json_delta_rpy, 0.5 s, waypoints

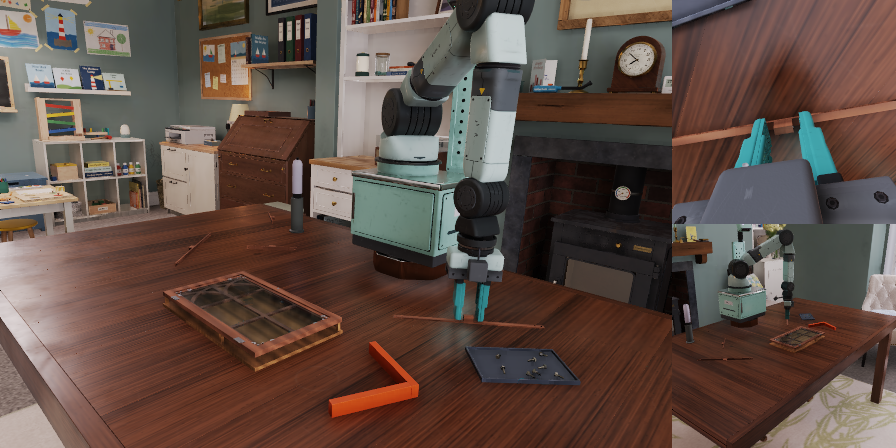R 179 262 22, 0 0 -100, 62 -78 0, 30. Camera 949 649 395, -70 -67 -25, -70 71 3

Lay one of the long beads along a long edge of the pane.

{"arm": {"position": {"x": 0.0, "y": -0.2, "z": -4.0}, "grip": 0.00}}
